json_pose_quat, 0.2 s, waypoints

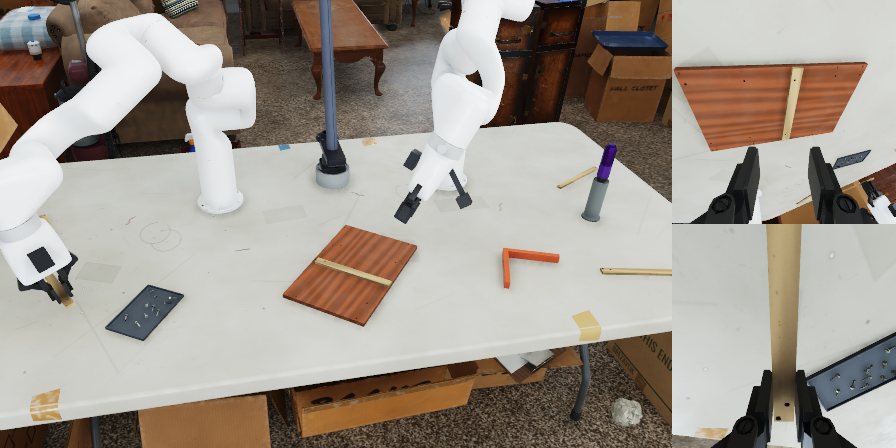R 486 -654 92, 0 19 -98, -50 85 16, 17. L 458 84 181, 0 -44 -90, 82 -52 25, 40. Camera 1471 -266 861, -81 15 -56, 18 98 0
{"right": {"position": [0.486, -0.654, 0.092], "rotation": [0.027, -0.256, 0.962, 0.093], "gripper": 0.017}, "left": {"position": [0.458, 0.084, 0.181], "rotation": [0.199, 0.865, 0.448, -0.105], "gripper": 0.040}}

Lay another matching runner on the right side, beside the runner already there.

{"right": {"position": [0.481, -0.603, 0.112], "rotation": [0.062, -0.327, 0.927, 0.172], "gripper": 0.000}, "left": {"position": [0.461, 0.044, 0.198], "rotation": [0.319, 0.823, 0.440, -0.169]}}
